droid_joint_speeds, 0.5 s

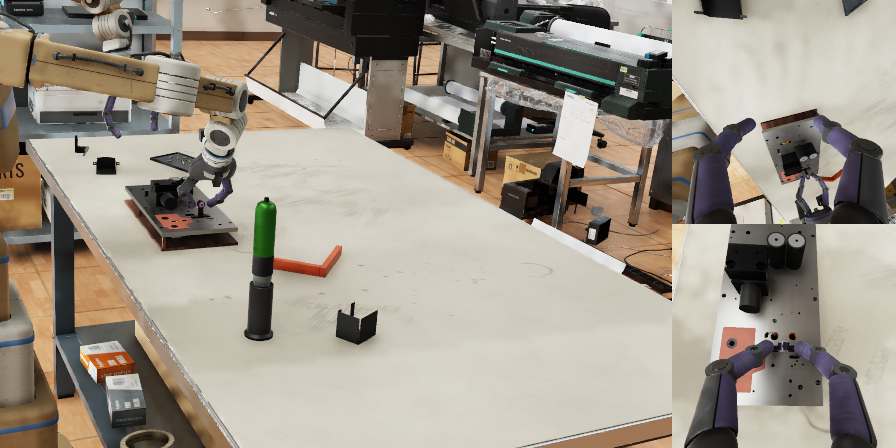R joints 82 15 -99 65 -47 17 146, 482 -34 832, 3 57 -82, 100 -4 1, 24, tips 0 -20 146, 0 20 147. L joints 111 52 -118 102 -58 10 -47, 437 311 902, 17 -24 -96, 97 -13 20, 68, tips 0 43 146, 0 -42 147. Torso joints 475. Base. Camera -152 -1813 1457, 44 83 -33, 89 -44 8

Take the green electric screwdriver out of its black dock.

[-0.01, 0.62, 0.16, 1.01, 0.09, -0.59, 0.23, 0.54, 0.000, -0.033, 0.000, 0.000, 0.034, 0.000, -0.02, 0.00, 0.00, 0.00, 0.02, -0.01, 0.00, 0.46, 0.000, 0.000, 0.000, 0.000, 0.000, 0.000, 0.007, 0.000, 0.000, 0.000]
